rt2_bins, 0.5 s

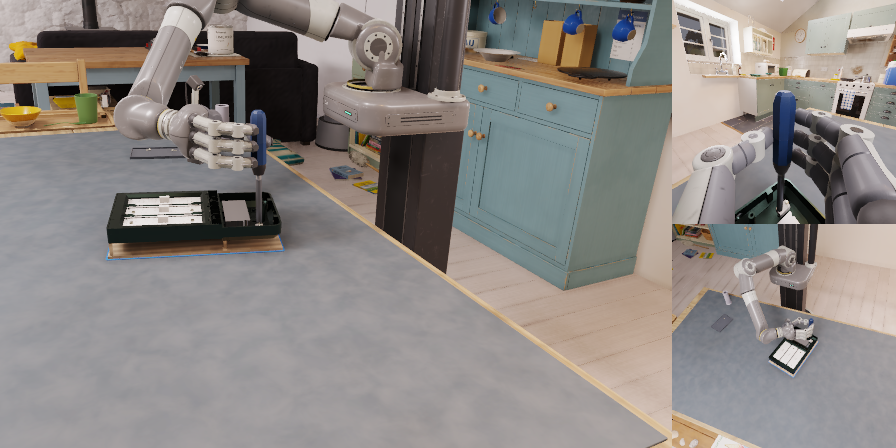R 473 332 194, -61 79 -2, 79 61 0, 21, tips 0 -24 176, 30 20 178, 0 20 178, -30 20 177. Base. Camera 809 1403 490, -40 -84 -37, -91 41 5

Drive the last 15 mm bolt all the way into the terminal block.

0 128 128 126 128 128 128 245 128 128 128 128 128 128 128 128 128 128 128 128 128 128 128
